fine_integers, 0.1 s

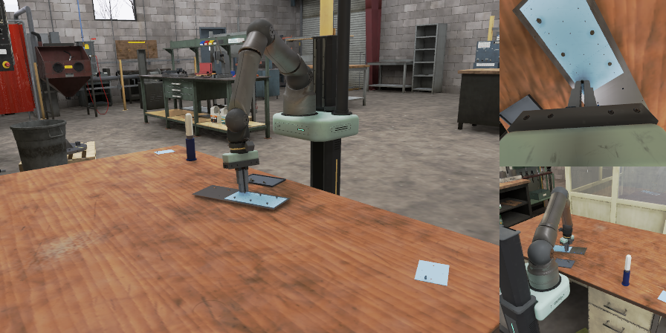R 564 285 783, 3 14 -99, 99 -14 1, 5. Base. Camera 1322 1353 1209, -57 -78 -26, -80 60 -3
56396,28540,78345,-23057,-19990,-1725,478,0,0,0

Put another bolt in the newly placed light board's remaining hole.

56031,28522,78045,-25462,-16954,-1804,476,0,1,0
